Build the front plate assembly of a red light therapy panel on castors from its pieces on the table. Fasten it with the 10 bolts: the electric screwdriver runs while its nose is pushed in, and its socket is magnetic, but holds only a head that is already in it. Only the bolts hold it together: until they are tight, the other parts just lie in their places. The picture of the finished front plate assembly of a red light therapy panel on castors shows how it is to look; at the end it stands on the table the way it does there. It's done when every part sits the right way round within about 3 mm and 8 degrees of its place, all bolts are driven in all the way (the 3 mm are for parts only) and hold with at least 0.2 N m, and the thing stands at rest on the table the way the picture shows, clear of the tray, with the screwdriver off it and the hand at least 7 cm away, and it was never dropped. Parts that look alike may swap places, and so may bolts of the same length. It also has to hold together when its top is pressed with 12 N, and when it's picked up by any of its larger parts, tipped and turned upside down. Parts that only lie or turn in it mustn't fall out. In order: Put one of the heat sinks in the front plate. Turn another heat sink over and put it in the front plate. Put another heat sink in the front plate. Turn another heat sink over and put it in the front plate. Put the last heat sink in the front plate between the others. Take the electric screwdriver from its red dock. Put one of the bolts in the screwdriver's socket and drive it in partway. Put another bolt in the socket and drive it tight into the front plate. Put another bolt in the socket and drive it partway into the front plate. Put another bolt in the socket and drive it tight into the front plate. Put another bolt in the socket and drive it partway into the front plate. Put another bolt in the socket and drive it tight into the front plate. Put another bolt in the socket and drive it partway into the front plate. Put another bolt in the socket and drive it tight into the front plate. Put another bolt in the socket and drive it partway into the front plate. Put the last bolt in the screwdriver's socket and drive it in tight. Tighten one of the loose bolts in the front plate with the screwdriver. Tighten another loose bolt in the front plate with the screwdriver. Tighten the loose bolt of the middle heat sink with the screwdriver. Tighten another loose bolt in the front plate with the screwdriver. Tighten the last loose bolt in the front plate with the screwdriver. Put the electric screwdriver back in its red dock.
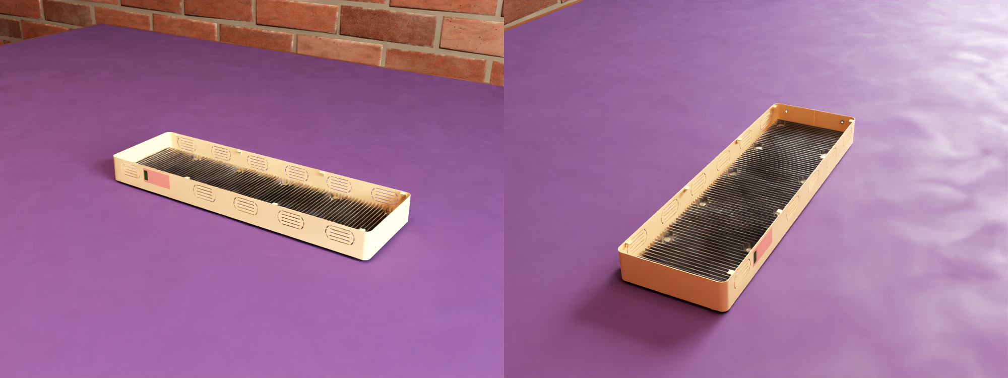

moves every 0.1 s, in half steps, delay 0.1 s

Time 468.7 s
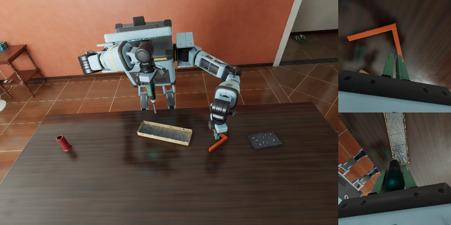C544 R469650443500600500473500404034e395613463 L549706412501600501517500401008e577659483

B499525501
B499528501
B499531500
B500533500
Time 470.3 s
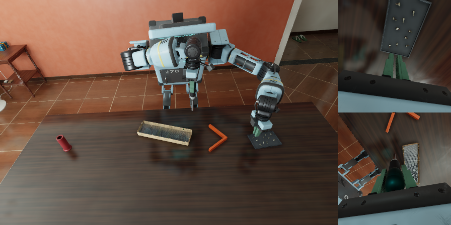C544 R520650445500600500474500403034e446613464 L600707413500600501517500402008e628659484

hold
hold
hold
hold
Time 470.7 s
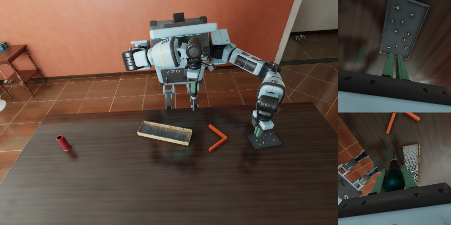C544 R520650445500600500474500404034e448613464 L601707413500600501517500402008e629659484

hold
hold
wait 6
L500502500
L502508501
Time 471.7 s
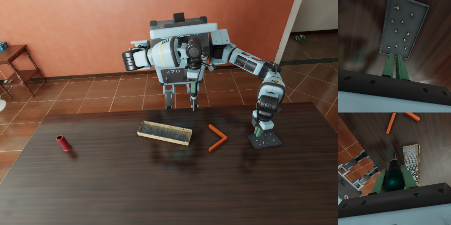C544 R521650445500600500474500404034e448613464 L601707413500600501517500402008e629659484

L502516501
L504524501
L504528501
L503524500
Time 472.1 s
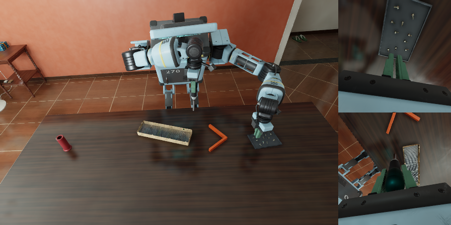C544 R521650445500600500474500404034e448613464 L602711413500600501517501402008e629660485

L500516500
L500508500
hold
hold
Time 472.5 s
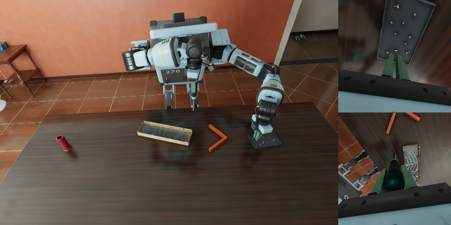C544 R521650445500600500474500404034e448613464 L602714413500600501517501402008e629661485

L500500500500502500500
hold
hold
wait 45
L497504500499498502500
